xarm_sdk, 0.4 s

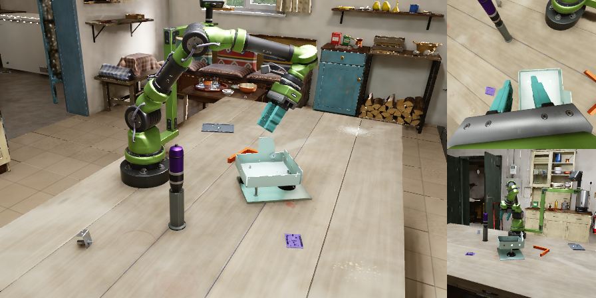R 391 54 1002, -33 -41 -85, -67 74 -9, 40. Camera 668 -895 1361, -36 84 -41, 91 41 4
arm.set_servo_cartesian([391.2, 53.8, 1002.3, -173.6, -31.1, -141.1])
arm.set_gripper_position(359)

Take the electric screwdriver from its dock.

arm.set_servo_cartesian([363.8, -38.6, 1033.0, -174.2, -26.4, -140.5])
arm.set_gripper_position(449)
